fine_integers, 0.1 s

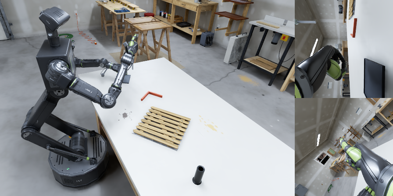R 492 110 441, -27 96 11, 96 25 15, 0, tips 66 95 79, 22 35 64, 6 32 58, -11 29 52, -27 35 68. L 494 260 89, 79 20 -58, -42 86 -29, 0, tips 18 -39 105, 19 -53 107, 6 -44 69, -10 -41 61, -22 -40 56. Base. Camera 285 -1256 942, 21 78 -59, 97 -23 4
49179,11009,44133,-8555,-13207,-11631,0,6560,9473,7939,2170,3498,6350,557,3186,5783,-1124,2899,5243,-2683,3512,6756,49412,25969,8941,-6508,20884,-664,0,1759,-3944,10540,1907,-5258,10730,635,-4357,6864,-968,-4080,6145,-2170,-3998,5550,0,0,0

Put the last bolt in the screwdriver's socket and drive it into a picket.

49196,11054,44118,-8579,-13250,-11613,21,6472,9523,7938,2187,3725,6054,536,3570,5613,-1151,3082,4946,-2712,3571,6507,49614,24303,9809,-6580,20926,-2640,0,1756,-3994,10521,1913,-5097,10618,630,-4371,6852,-988,-4087,6067,-2111,-3978,5483,8,-11,-2
